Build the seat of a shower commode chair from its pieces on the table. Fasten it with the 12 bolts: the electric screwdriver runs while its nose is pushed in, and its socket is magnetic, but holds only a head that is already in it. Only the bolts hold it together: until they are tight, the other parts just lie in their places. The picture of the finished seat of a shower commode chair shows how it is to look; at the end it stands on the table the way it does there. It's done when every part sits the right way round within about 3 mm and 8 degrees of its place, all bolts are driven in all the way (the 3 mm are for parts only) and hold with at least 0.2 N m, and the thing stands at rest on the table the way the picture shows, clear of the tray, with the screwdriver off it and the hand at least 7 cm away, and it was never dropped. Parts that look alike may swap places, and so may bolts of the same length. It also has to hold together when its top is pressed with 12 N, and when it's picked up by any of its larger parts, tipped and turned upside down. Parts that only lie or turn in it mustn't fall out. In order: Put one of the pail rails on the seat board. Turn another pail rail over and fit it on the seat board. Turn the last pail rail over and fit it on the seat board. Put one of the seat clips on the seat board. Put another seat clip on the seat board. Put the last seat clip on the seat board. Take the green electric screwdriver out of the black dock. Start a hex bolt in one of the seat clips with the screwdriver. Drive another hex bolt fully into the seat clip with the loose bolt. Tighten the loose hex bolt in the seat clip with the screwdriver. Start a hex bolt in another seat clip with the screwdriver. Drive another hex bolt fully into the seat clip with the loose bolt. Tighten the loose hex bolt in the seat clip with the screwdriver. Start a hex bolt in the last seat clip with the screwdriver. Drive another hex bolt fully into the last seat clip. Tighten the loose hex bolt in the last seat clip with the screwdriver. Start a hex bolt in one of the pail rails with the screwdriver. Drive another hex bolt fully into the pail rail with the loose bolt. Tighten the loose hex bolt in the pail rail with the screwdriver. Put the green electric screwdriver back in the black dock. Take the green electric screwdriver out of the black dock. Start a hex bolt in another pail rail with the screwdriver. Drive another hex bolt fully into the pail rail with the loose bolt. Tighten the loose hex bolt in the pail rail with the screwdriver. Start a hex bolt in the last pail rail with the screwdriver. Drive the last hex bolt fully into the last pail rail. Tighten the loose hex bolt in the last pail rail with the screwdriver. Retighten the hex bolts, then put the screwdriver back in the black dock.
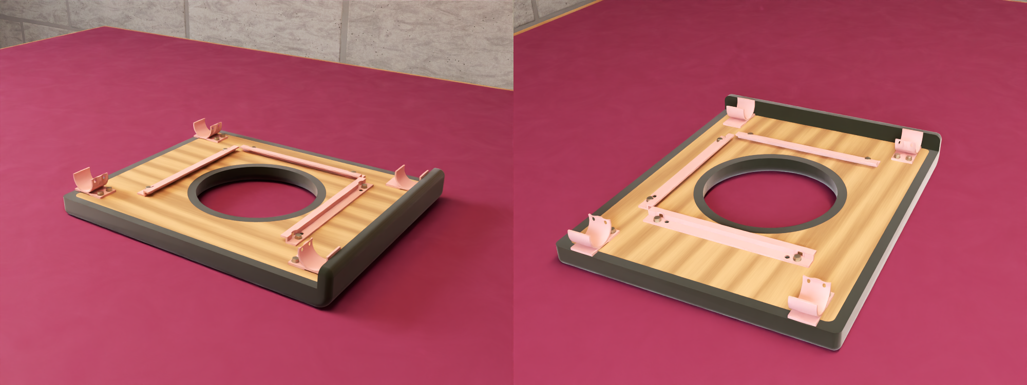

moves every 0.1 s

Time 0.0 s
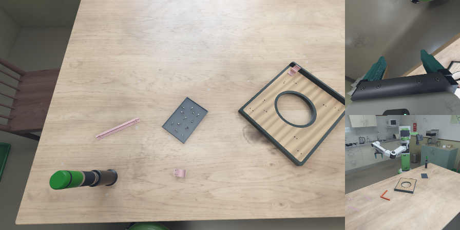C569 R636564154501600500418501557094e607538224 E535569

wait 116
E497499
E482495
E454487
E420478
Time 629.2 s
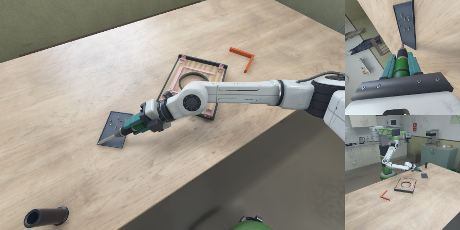C559 R466616306416553488554583486031e596573306 E469559

R502495499
R499488497499500494500
R494479495501499487500
R483472492503499479500e452436545
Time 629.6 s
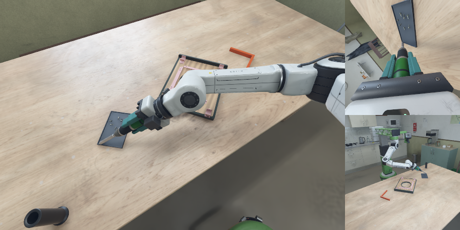C559 R465611305422561488562577484031e592562314 E469559

R472469489504499471500
R463469489506500467500e403439533
R459472488506501467500e395458515
R458476488506501467500
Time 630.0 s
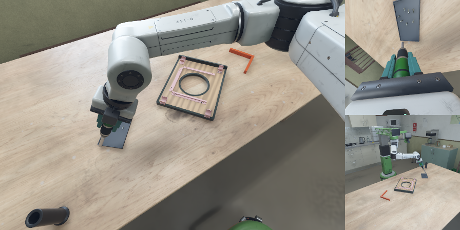C559 R452600301458590493590542489031e555539327 E469559

R457481489506500468500
R461487491505500472500
R472492493503500480500
R485496496502500489500
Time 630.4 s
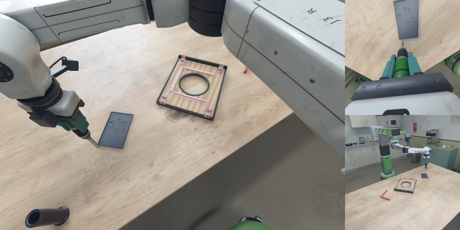C559 R436594297497600499600503490031e516527319 E469559

R494497499501500496500
hold
hold
hold
hold
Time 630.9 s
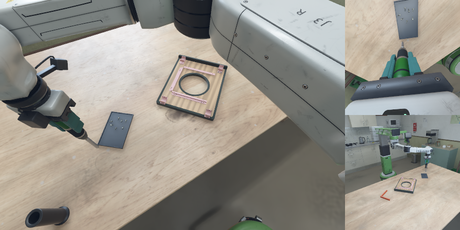C559 R434594297501600500600499490031e513526317 E469559

hold
hold
hold
R500499499
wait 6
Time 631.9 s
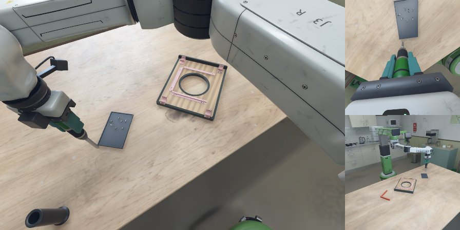C559 R434594296501600500600499490031e513526317 E469559

hold
hold
hold
hold
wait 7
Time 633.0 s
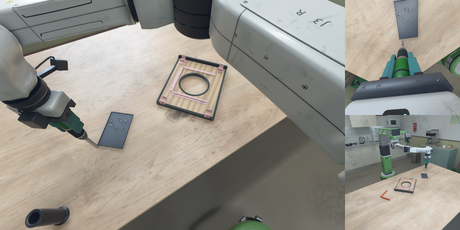C559 R434594296501600500600499490031e513526317 E469559

hold
hold
hold
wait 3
R501495500
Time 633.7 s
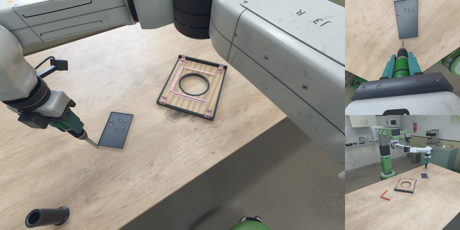C559 R434594296501600500600499490031e513526317 E469559

R501490501
R500482501
R501476501500499500500
R506476506500495500500
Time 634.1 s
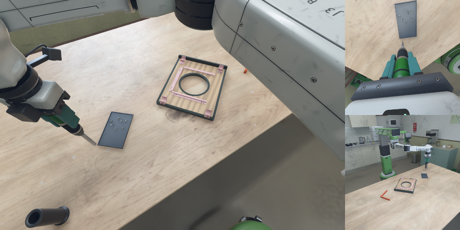C559 R435586297501600500600499492031e513523317 E469559

R513481513500489500500
R524489521500481500500
R532494528500475500500
R538498533500470500500e541504516
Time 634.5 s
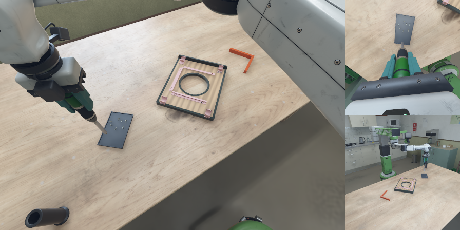C559 R446583307500600501598500522031e524520322 E469559

R539499535500468500500
R540499535500467500500
R540497535500467500500
R540497535500467500500
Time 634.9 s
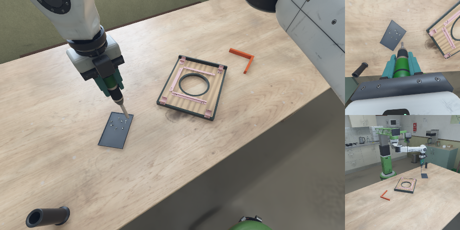C559 R463583322499600500576500565031e543521327 E469559

R540498536500467499500
R541499536500467499500
R541498537500468500500
R541498537500468500500
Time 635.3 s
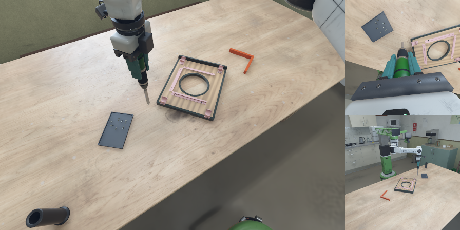C559 R480582338499600500538500593031e560522328 E469559

R539499535500468500500
R534501530500472500500
R528502523500478500500
R517508515500485500500
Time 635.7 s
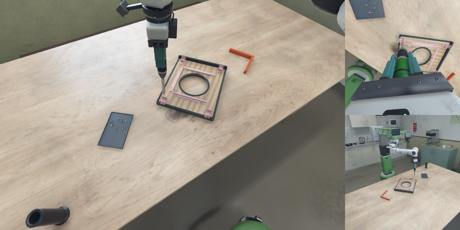C559 R493584349499600499501501600031e573523327 E469559

R509513508501492500500
R503510503
hold
hold
hold
